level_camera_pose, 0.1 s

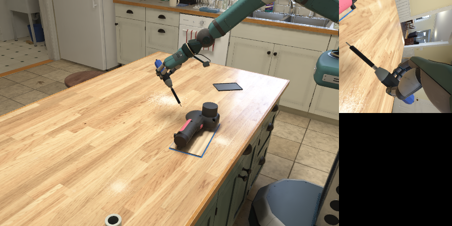R -1 460 1207, -37 80 47, -80 -2 -60, 26, tips 15 24 124, 24 66 125, 6 66 125. Base. Camera 653, 2 47 88, 100 -4 0
R500615552463580547420498440026t500500500i500500500m500500500 B500500500

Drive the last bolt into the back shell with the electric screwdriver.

R498611540449571549430499429011t501529490i498485495m500486494
